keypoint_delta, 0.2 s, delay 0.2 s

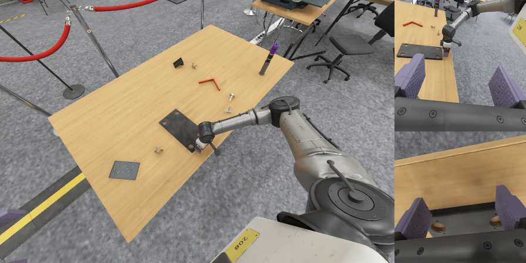R 42 726 290, 0 100 0, -68 0 -74, 94. L -387 343 -72, 81 9 58, 59 -7 -81, 94. Base. Head -36 62. Camera 1513, 0 89 46, 100 0 0

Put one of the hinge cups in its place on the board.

R512450508475500475523499523 L500500500 B500500500
